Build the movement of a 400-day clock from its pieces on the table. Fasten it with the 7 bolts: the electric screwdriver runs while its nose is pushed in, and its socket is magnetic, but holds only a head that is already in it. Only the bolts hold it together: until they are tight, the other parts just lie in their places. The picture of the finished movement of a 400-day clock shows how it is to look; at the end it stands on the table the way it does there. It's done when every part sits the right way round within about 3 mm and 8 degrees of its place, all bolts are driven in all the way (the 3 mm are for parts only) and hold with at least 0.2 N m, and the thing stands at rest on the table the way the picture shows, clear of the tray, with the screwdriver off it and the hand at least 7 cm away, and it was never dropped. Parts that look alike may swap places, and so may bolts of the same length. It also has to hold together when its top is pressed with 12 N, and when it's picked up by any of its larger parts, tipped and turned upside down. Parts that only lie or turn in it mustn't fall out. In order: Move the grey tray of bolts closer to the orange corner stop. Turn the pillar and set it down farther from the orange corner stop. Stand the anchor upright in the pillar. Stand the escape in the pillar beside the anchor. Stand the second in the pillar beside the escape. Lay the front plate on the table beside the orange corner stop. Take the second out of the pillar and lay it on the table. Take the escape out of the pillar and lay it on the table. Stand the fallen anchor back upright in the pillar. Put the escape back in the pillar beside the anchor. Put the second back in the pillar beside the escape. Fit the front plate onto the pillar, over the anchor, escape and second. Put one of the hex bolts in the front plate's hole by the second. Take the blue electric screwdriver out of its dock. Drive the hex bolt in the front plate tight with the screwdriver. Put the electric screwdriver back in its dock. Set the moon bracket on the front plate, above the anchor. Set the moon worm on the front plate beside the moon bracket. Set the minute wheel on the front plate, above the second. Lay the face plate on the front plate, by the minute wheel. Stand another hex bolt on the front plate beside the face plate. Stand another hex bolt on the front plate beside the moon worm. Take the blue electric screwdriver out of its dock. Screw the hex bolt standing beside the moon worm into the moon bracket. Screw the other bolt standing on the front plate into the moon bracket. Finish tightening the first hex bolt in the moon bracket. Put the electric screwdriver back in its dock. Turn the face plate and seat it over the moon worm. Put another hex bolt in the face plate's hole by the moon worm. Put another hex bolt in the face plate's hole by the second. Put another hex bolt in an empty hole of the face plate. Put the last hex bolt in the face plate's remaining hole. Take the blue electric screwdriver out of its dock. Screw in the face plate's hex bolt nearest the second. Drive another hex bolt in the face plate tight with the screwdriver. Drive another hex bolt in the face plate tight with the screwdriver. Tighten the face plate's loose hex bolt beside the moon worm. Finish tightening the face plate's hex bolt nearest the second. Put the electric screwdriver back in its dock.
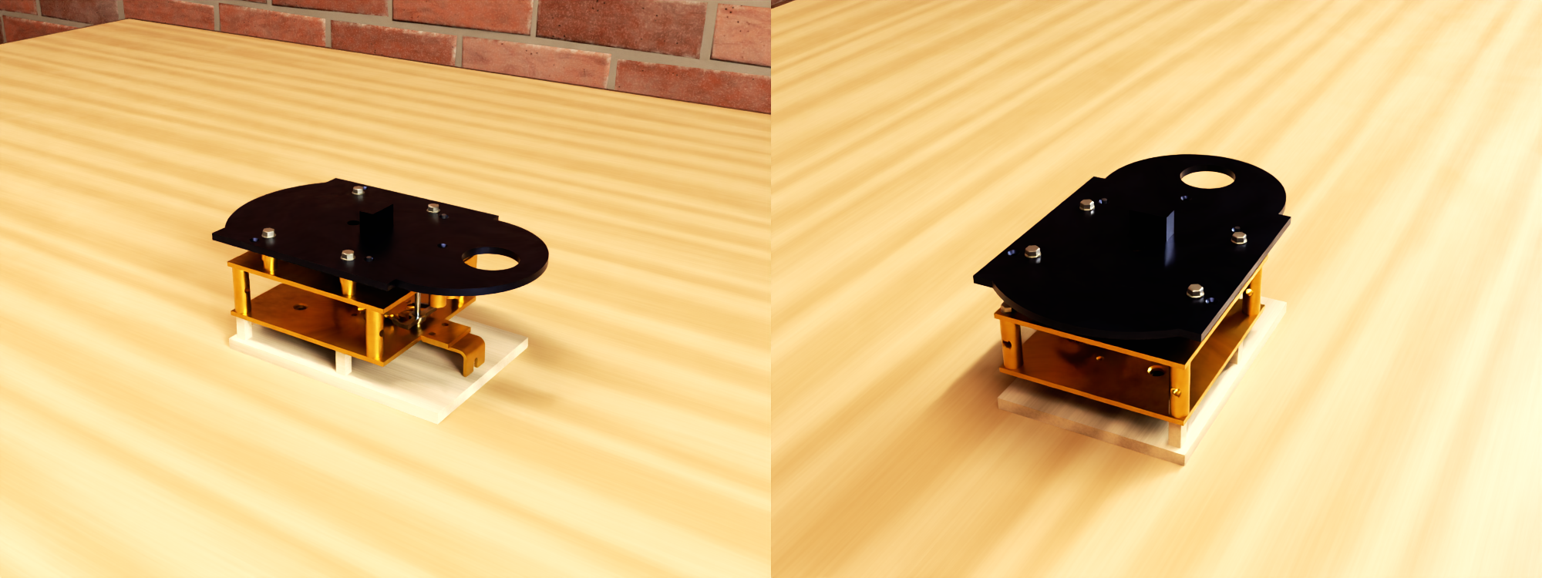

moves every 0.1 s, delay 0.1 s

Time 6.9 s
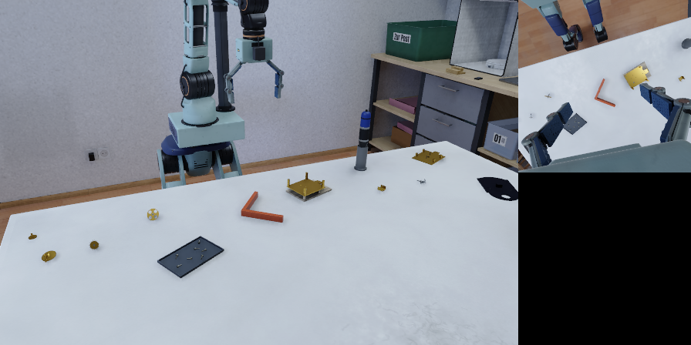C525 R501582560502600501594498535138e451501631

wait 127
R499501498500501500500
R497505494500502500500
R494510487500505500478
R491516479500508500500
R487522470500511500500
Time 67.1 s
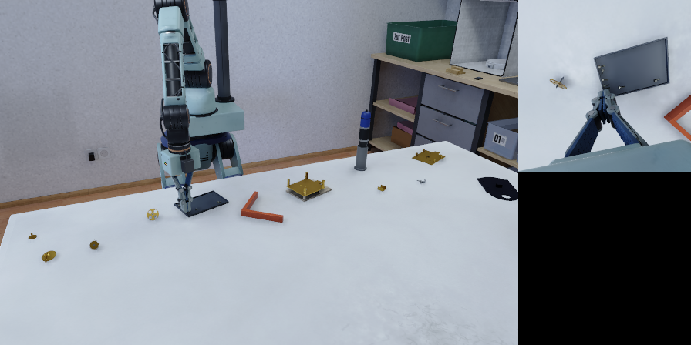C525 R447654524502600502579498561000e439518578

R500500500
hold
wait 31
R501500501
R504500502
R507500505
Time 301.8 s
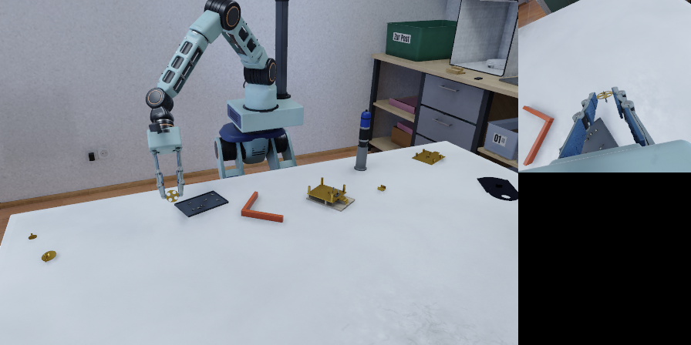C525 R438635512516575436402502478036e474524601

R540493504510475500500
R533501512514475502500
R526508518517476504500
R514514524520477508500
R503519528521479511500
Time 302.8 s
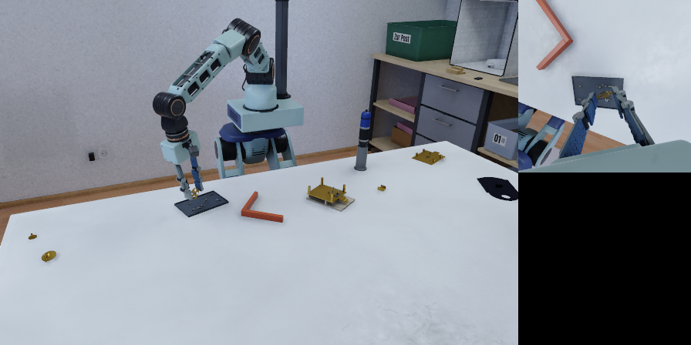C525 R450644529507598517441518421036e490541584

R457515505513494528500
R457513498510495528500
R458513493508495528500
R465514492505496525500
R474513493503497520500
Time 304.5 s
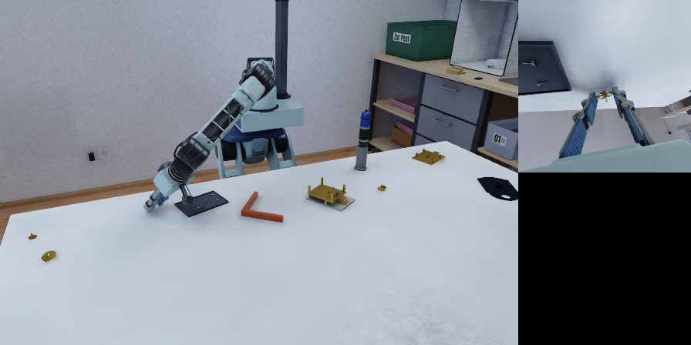C525 R422657527445575536444498417036e502574573

R499504500
R500500500
hold
hold
hold
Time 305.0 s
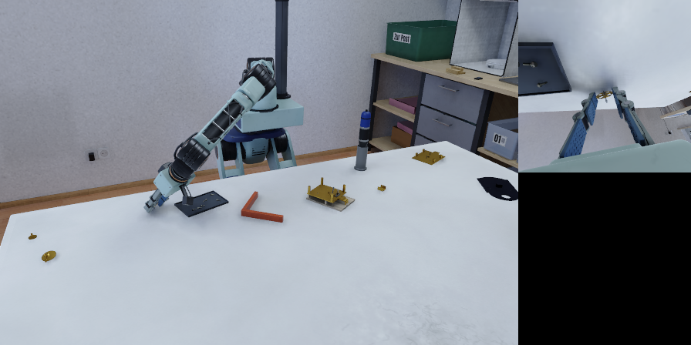C525 R422657527445575536444498417036e502574573

hold
hold
R499500500500500500514
R499500500500500500505
hold
hold
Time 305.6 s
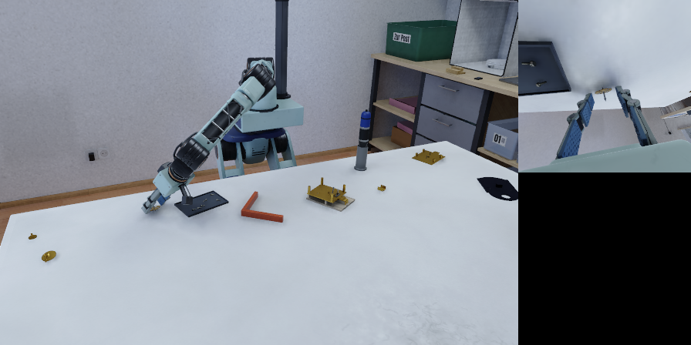C525 R422657527445575536444498417046e502574573

hold
hold
hold
hold
R500500500500500500507
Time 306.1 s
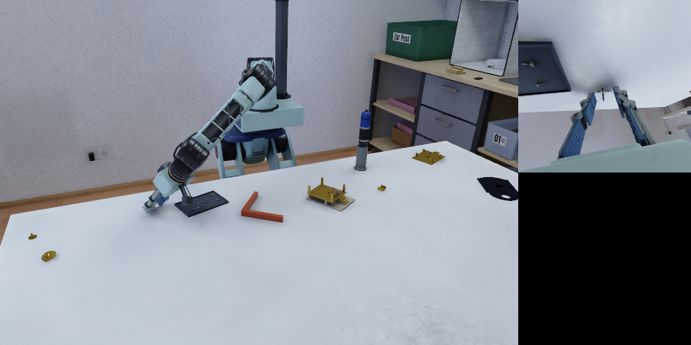C525 R422657527445575536444498417041e502574573

hold
hold
hold
hold
R501499499
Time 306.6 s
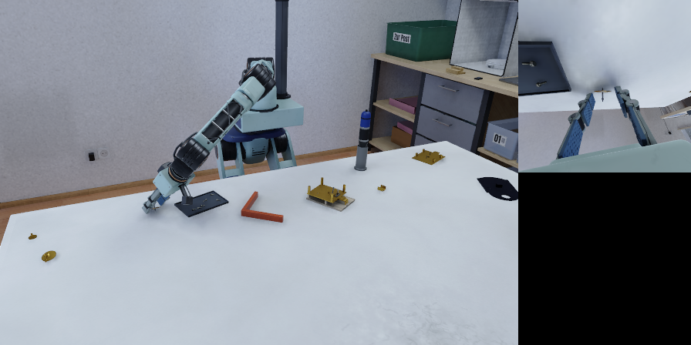C525 R422657527445575536444498417048e502574573

R503497498
R504494497
R506492496
R507491496
R507491495
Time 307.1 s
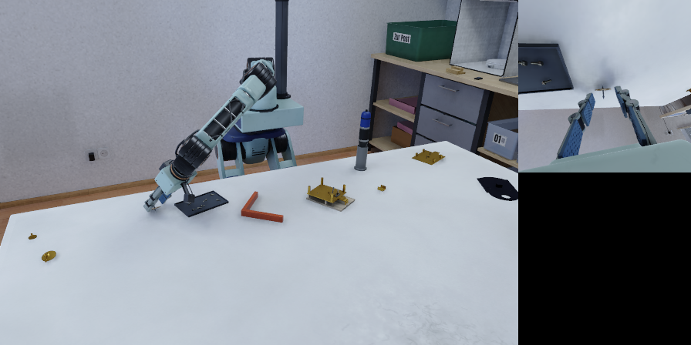C525 R424654526445575536444498417048e502573573

R505493496
R503495497
R502498499
hold
hold
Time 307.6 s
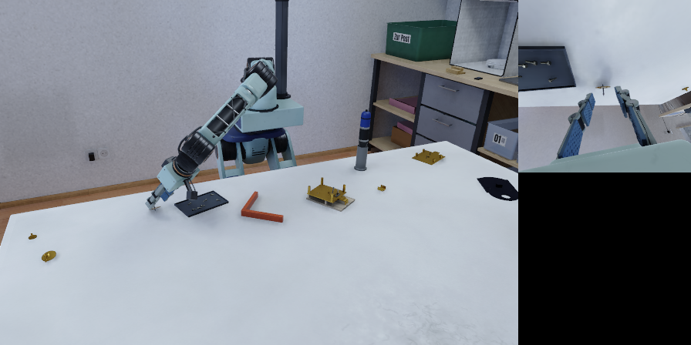C525 R426651525445575536444498417048e503572574

hold
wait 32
R499500500499500499467
R499499501498500497500
R497499502495499494500
R495498504491498489500
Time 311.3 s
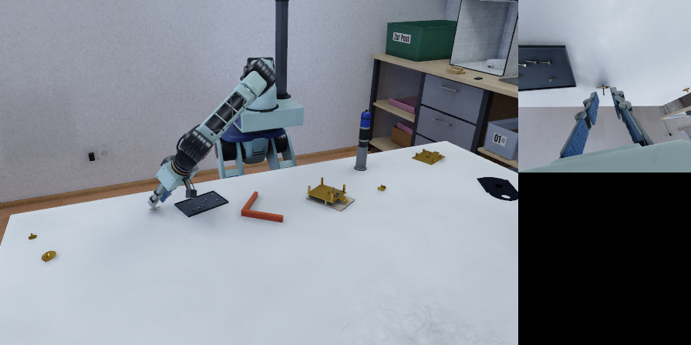C525 R426651525447578534444498417022e503570574

R494498506487497484500
R492498508483496480500
R492498509481496478500
R491497509480496477500
R490498509480495477500
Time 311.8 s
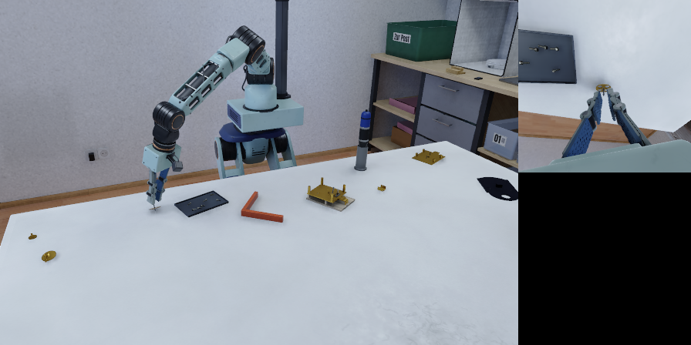C525 R422650528471595510447493415015e494546581

R490499509479495478500
R490500509479496479500
R492500508482496481500
R493500506485496484500
R495501505489498489500
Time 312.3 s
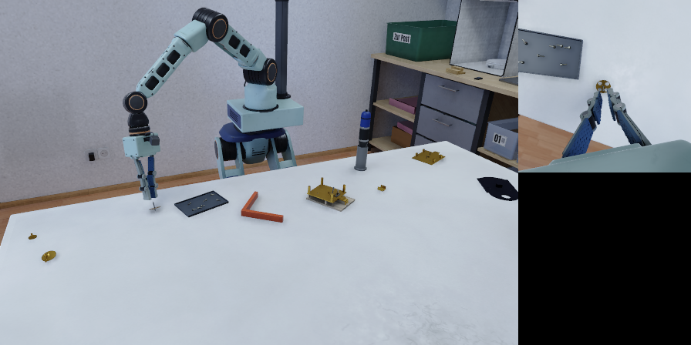C525 R416649534512595471450481416015e464533599

R497501503493499493500
R500501501497499496500
hold
hold
hold
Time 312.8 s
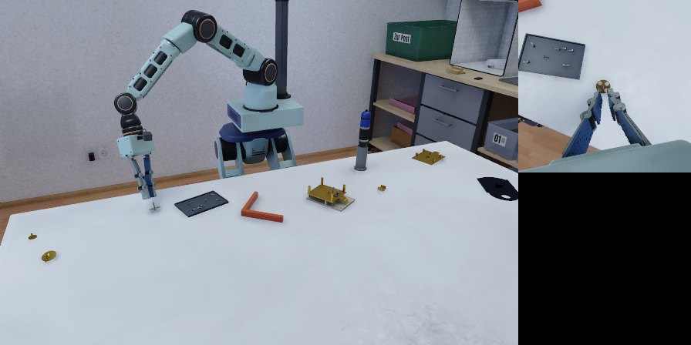C525 R415649535521591463449478417015e454534605

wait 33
R501502499499500500500
R502505498498499499500
R502509497498498499500
R502510496498498499500
R503511496498499499500
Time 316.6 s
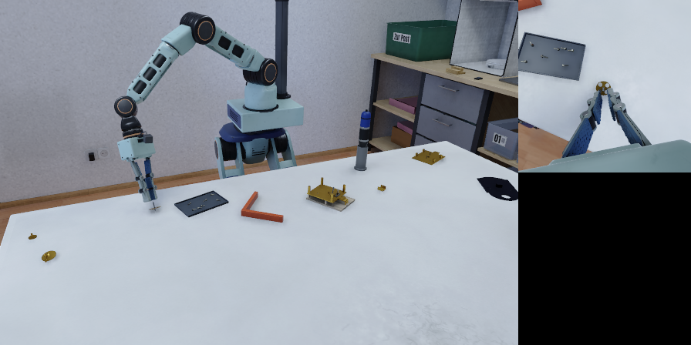C525 R416652534523589462451477416015e453536605

R502509497
R502506498
R502503498
hold
hold
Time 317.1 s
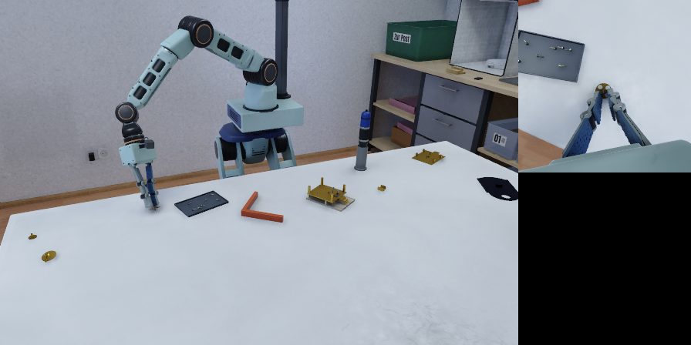C525 R417655533524589461451476416015e451538605

hold
hold
R500500500500500499485
hold
hold
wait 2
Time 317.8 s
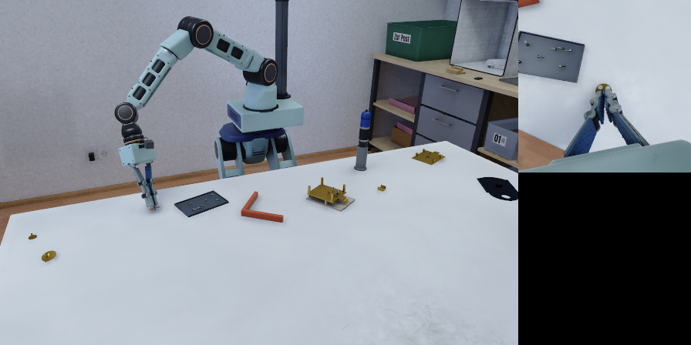C525 R417655533525589460451476416004e451539605

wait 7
R500499500
R500495500
R500490500
R500486501
R500486500
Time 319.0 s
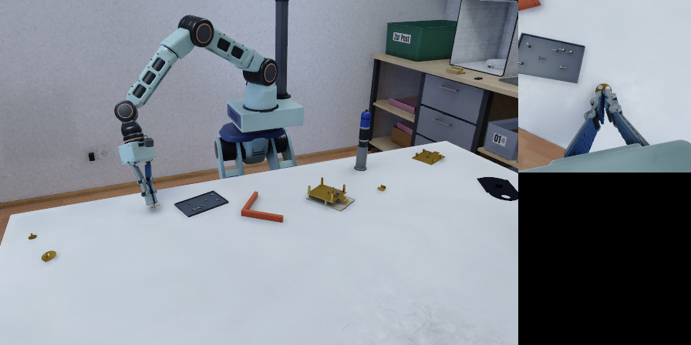C525 R417654533525588460451476416003e452538605

R500488500
R500492500
hold
hold
hold
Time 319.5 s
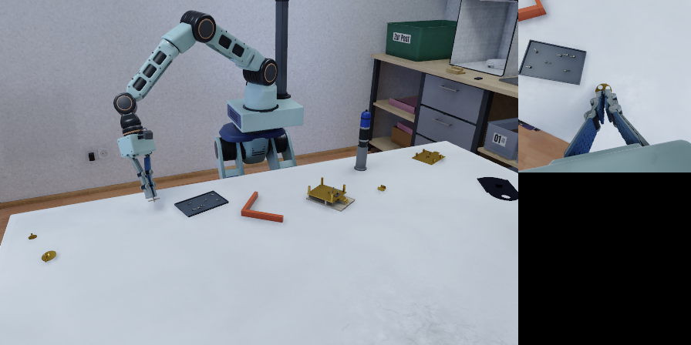C525 R417648533525589461451476416003e453535606

hold
hold
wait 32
R503498500500500501500
R509496501
R519492503502500501500
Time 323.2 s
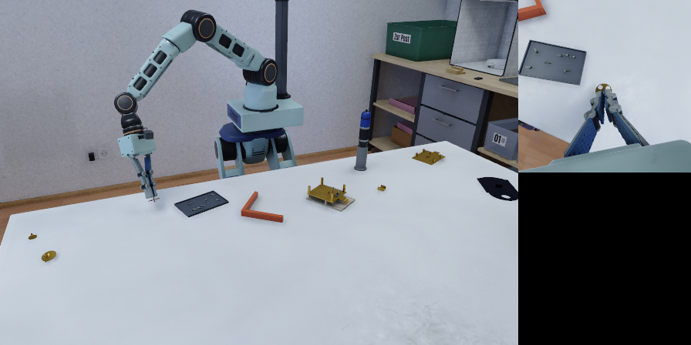C525 R418647533524589460451476416003e454534606

R528489504503500501500
R538486505503500502500
R544485506504500503500
R548485507505500503500
R550486507505499502500
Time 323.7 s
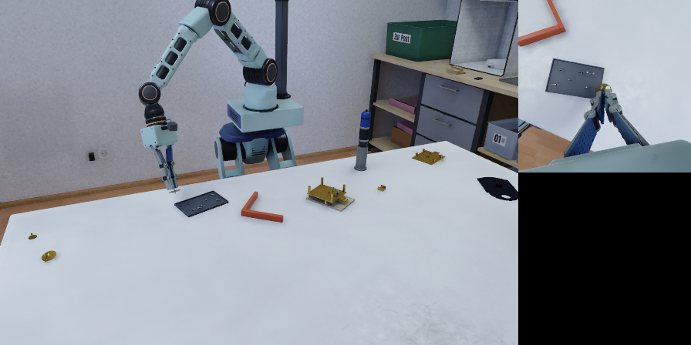C525 R437640536520591465451478415003e466522608

R550489507504499502500
R549491506504500502500
R551492506505500502500
R552493507505500502500
R551494507505500503500
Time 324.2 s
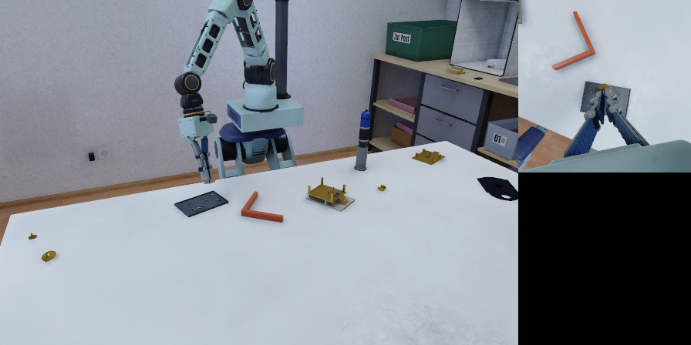C525 R464635539516595472453482414003e485511612

R551494507504500503500
R552495507504500503500
R552496507504500502500
R551498507505500502500
R550500507505500502500
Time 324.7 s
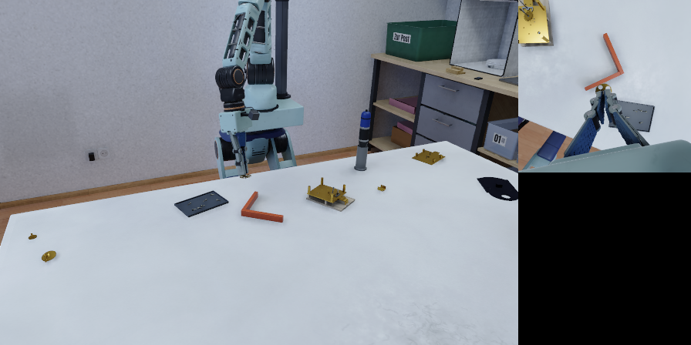C525 R490632543511597478453486413003e503505617

R551501507504500503500
R549501507504500503500
R550502507504500502500
R551503506504500502500
R550504506504500502500
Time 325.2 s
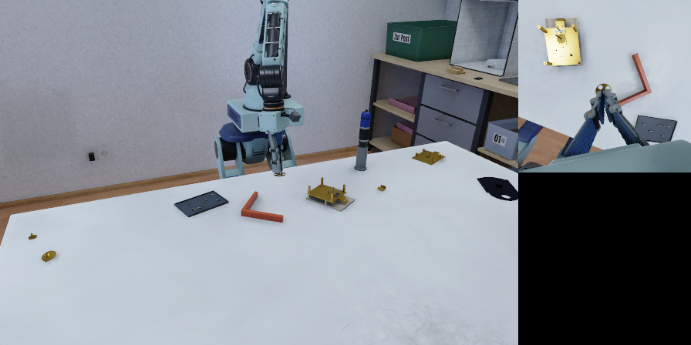C525 R520633547505599487453491412003e518505620

R552506508504500502500
R551508507504500503500
R550510507504500503500
R544513506503500502500
R536516505503500501500
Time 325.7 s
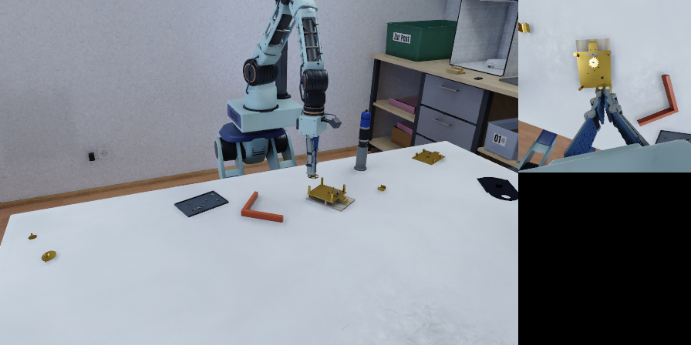C525 R547638551499600495454495411003e534510620

R527518504
R517518502501500500500
R508514501
R503510501
hold
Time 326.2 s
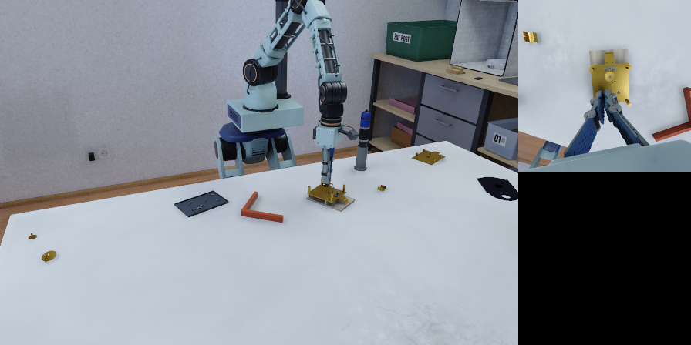C525 R558646552498600498454497411003e543517616

R500501500
hold
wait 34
R500501500500500501500
R500502500
R500502500
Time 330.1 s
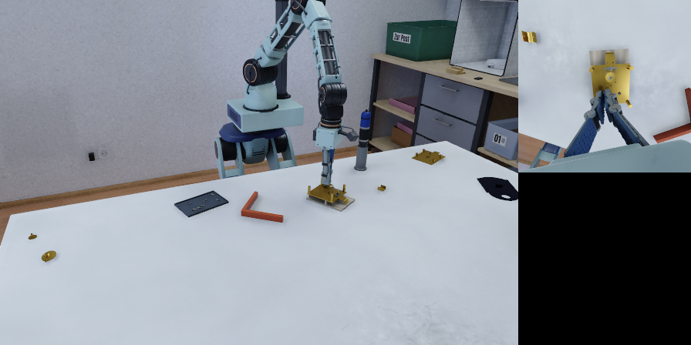C525 R558647552498600497454497411003e544517616

R500502500
R501502501
hold
R500500500
hold
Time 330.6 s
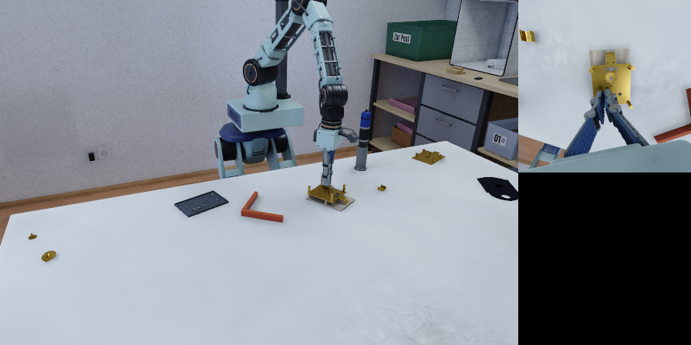C525 R558648552498600497454497411003e544518615

hold
hold
hold
R500500501500501500500
R500500501499501500500
hold
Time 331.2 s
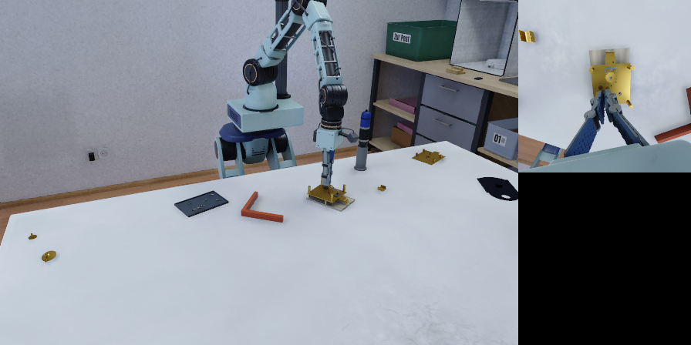C525 R558648552498600497453496412003e544518615

hold
hold
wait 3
R500500500501500500500
R501500499502500500500
R501500499502500500500
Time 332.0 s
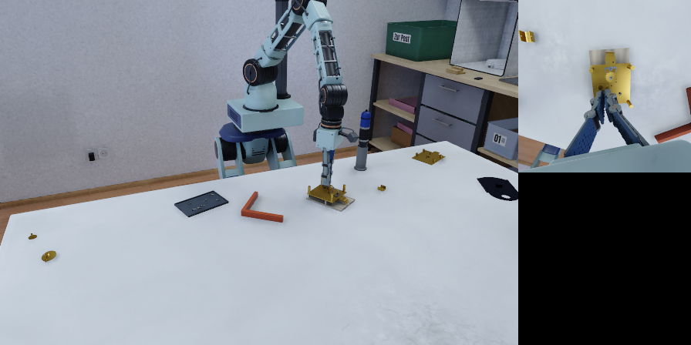C525 R558648552498600497453497412003e544518616

hold
hold
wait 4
R500502500
R500504500e497503498
hold
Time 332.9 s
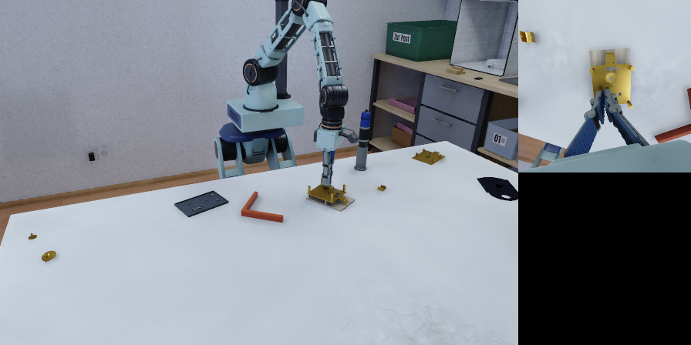C525 R558648552498600499453498412003e544518615

hold
hold
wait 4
R500501500
hold
R500501500
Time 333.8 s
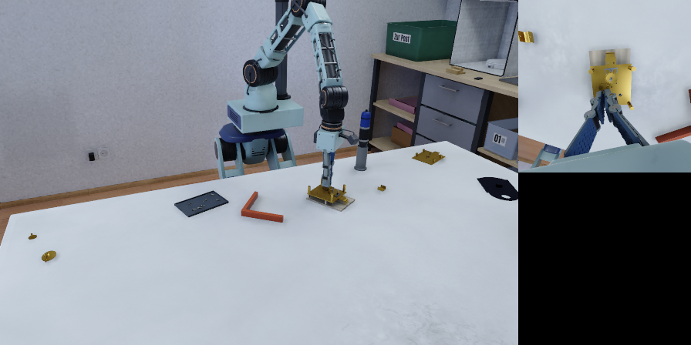C525 R558649552498600499453498412003e544519614

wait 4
R499501500501500499500
R499501500501500498500
R499501500501500497500
R498500500501500496500
R498501500501500496500
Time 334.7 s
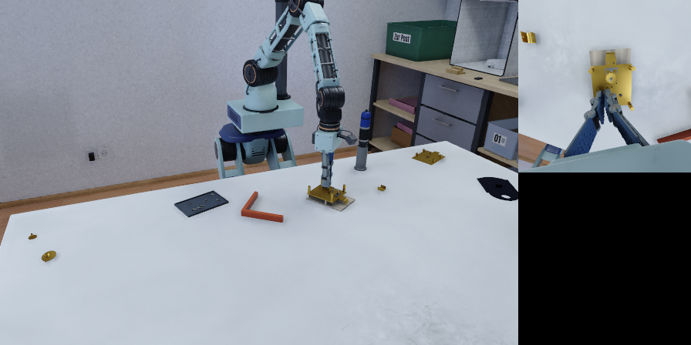C525 R558649552502600500453501412003e542519613

R499501500500500497500
R499501500500500498500
hold
hold
hold
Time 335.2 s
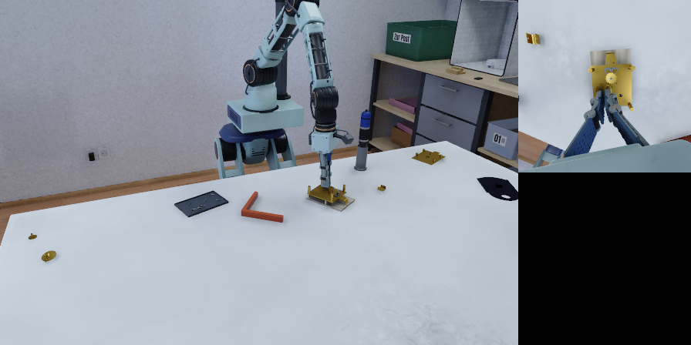C525 R558649552506600500453503412003e538518612

hold
R500501500500500500514e504503503
R500501500500500500503
hold
hold
R500499500500500500508
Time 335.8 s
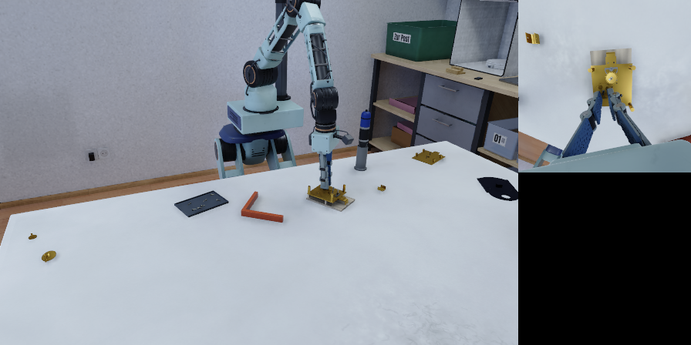C525 R557650552506600500453503412007e539519613

R500500500
hold
hold
hold
R500498500
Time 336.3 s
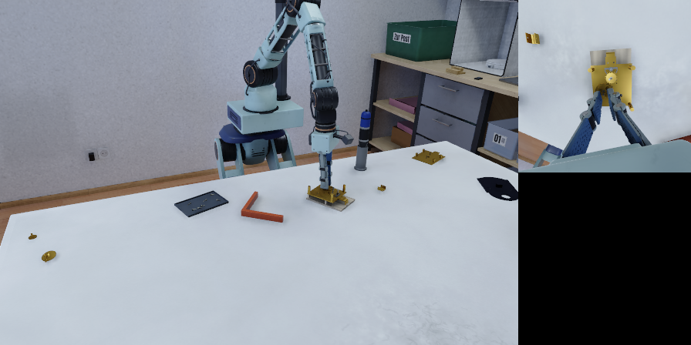C525 R557649552506600500453503412015e539519612

R500495500
R500490500
R500486500
R500484500
R500483500
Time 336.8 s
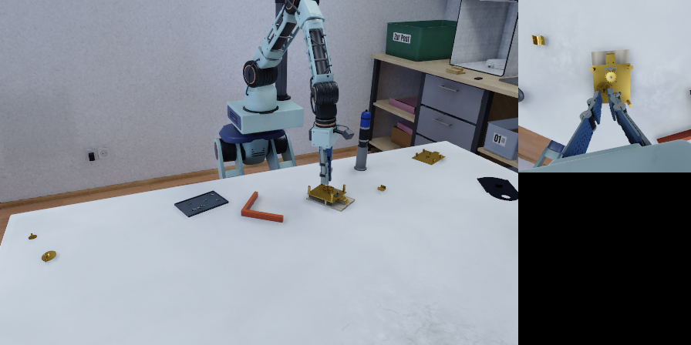C525 R557645552506600500453503412015e538517614

R500486500
R500491500
R500496500
hold
hold
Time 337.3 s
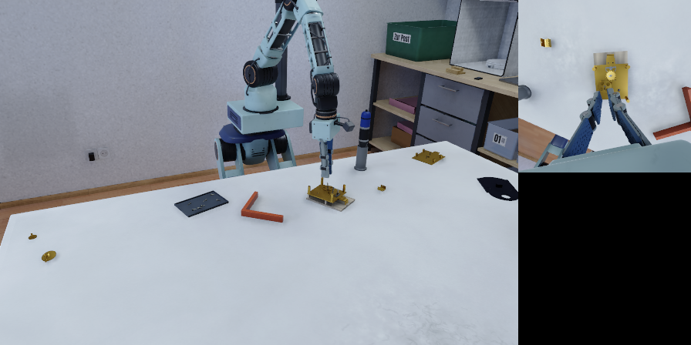C525 R557639552506600500453503412015e537514617

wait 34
R502500500
R508499502500498500500
R516499504500496501540
R527499507499493501540
R537498509499491500540
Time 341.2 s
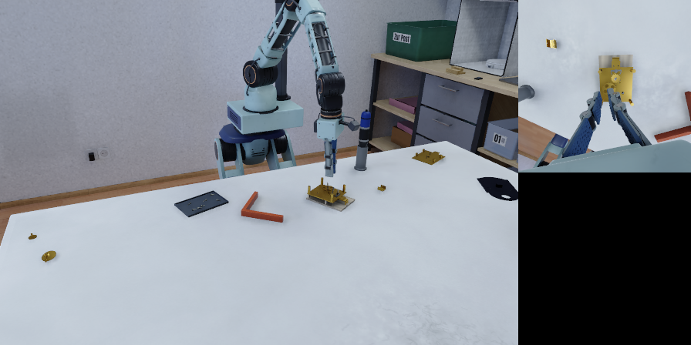C525 R562639553505600501457503410021e538514618

R545497512499488500540
R548497514499487501540
R550497517499486501540
R549496518499486500533
R548496519499486500500
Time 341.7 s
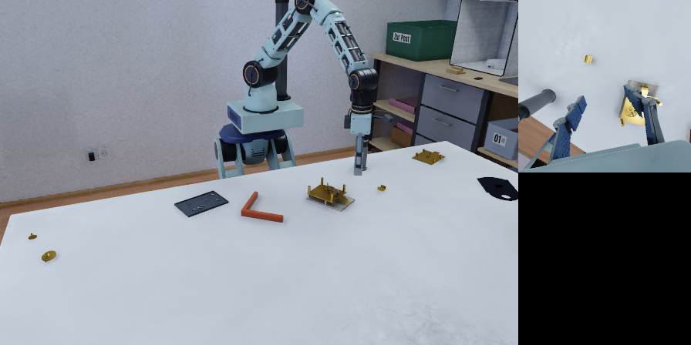C525 R588637561504600500479501402093e548517622

R548497521499486500500
R548497524499485500500
R544497525499485500500
R542496528499485500500
R542495531500485500500
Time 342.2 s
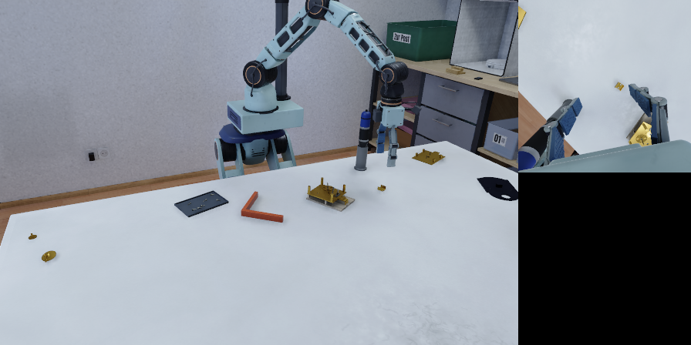C525 R613636574503600499507499400104e557521628

R539496534500485500500
R537496536499485501500
R534495538499484501500
R532496540500484500500
R531496541500484500500
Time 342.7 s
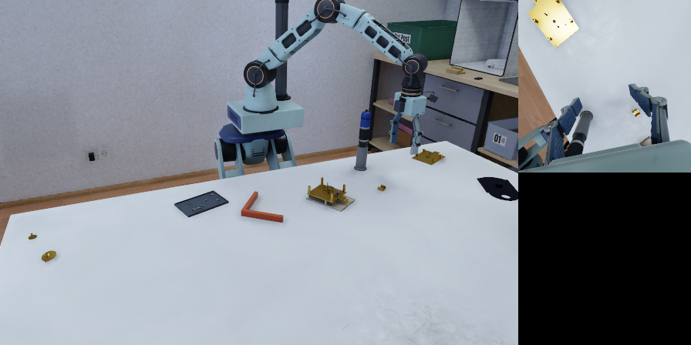C525 R634633594502600499536498407104e565524635

R528496540499485500500
R524497537500487500500
R518498530500490501500
R513499521500493500500
R508499513500495500500
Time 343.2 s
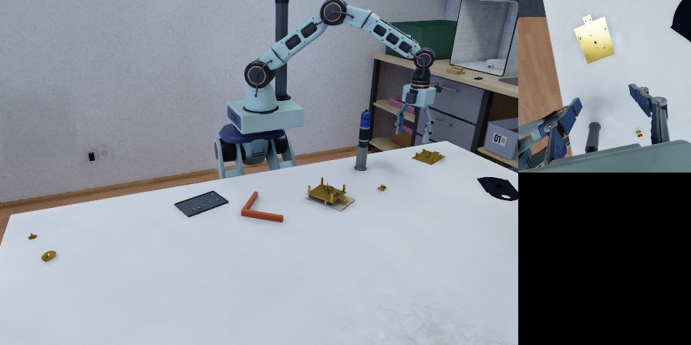C525 R647631614501600499557498418104e571527643

hold
hold
hold
hold
hold
B500504500
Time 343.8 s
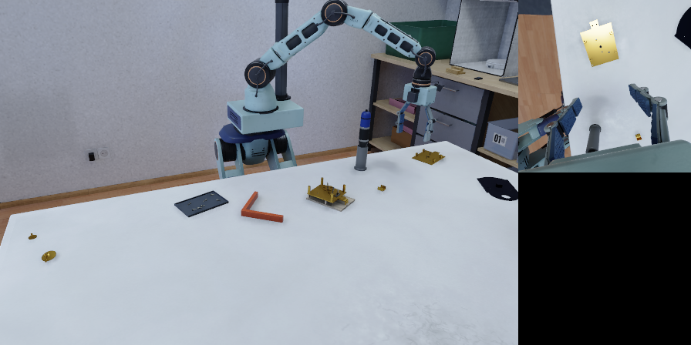C525 R648631616501600499560498420104e572528645

B499511501
B497519502
B496525502
B497529503
B497531503
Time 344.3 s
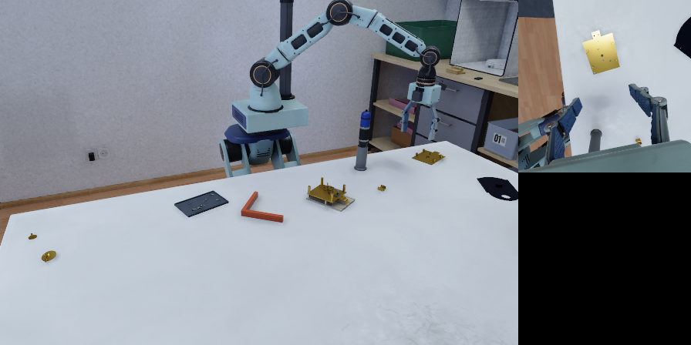C525 R653631619501600499560498420104e578528648

B496531503
B496527502
B498521502
B499513501
hold
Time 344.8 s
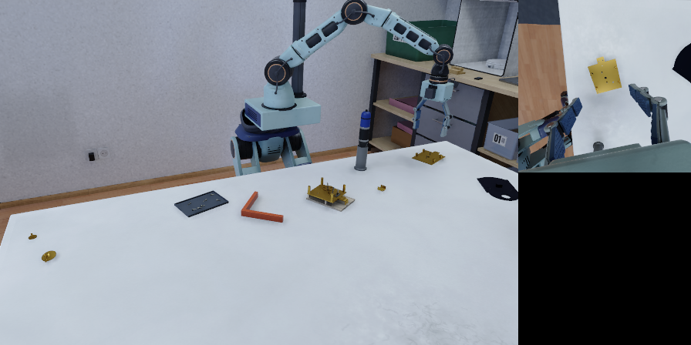C525 R669631628501600499561498421104e592528656

hold
hold
hold
hold
hold
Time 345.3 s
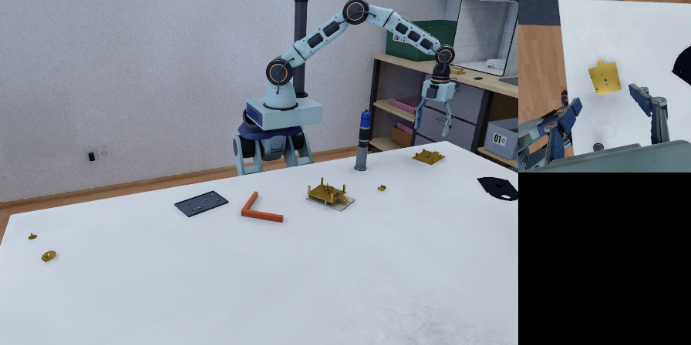C525 R670631629501600499561498421104e593528656

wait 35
R500502500
R501506500501500499500
R502512500501500498500
R503518499502500497500
R504524500503499497500
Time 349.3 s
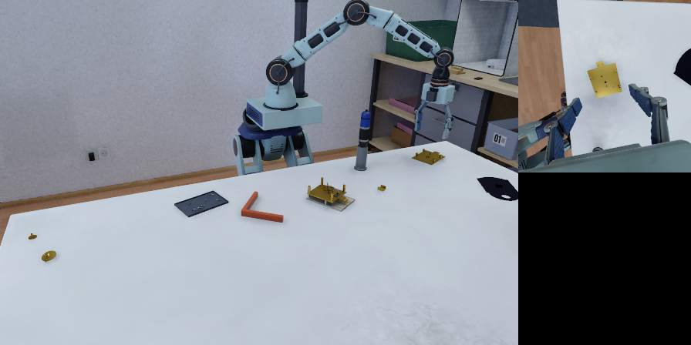C525 R671635629503600500561498421104e593528656

R504529500502499497500
R503529501501500497500
R502523500501500498500
R501517500
R501511501
